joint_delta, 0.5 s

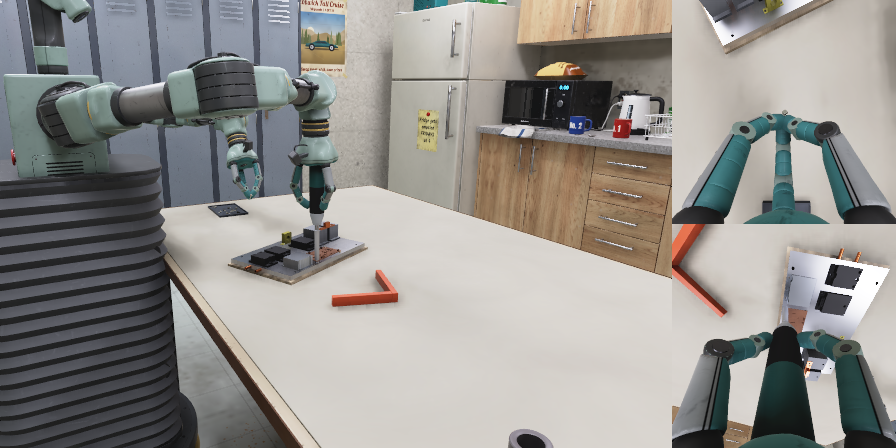R joints 108 57 -107 97 -113 102 94, 505 -359 161, 4 1 -100, -5 100 1, 27, tips 0 -22 146, 20 13 146, -15 9 146. L joints 84 36 -90 104 -102 70 -107, 487 36 105, 0 -52 -86, -89 -39 24, 0, tips 0 4 145, 4 -1 145, -5 -4 146. Torso joints 286. Base. Camera -10 -1335 421, 48 83 -27, 87 -50 1

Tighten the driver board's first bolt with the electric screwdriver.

R468503502505493469518485t500530483i464479472m534480470 L500498500497501501498546t500472478i465519465m535521465 B500500500
